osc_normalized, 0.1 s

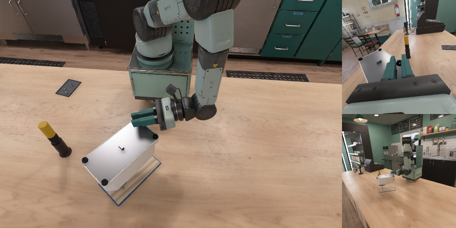R 339 -47 229, 24 -96 -14, -97 -24 0, 17. Camera 726 97 756, -62 -5 -78, -8 100 1

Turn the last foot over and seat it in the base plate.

[0.000, -0.004, 0.000, 0.000, 0.000, 0.000, 0.76]
